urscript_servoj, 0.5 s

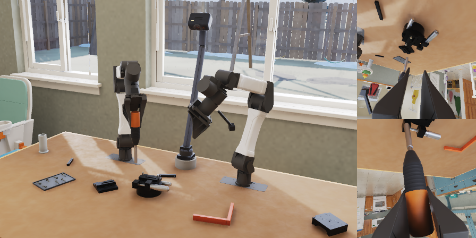R joints 40 -9 85 59 90 0, 324 -80 282, 55 46 -70, -64 77 0, 36. L joints 25 -20 94 73 64 -34, 259 149 257, 25 -60 -76, 92 39 -1, 24. Camera 1555 667 728, -87 -40 -28, -42 91 2
servoj([0.6930, -0.1564, 1.4751, 1.0319, 1.5682, -0.0028]) # right
rq_move(133) # right
servoj([0.4369, -0.3550, 1.6473, 1.2816, 1.1147, -0.5902]) # left
rq_move(172) # left

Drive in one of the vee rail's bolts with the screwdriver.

servoj([0.9024, -0.0610, 1.4240, 0.9894, 1.5700, 0.0003]) # right
rq_move(167) # right
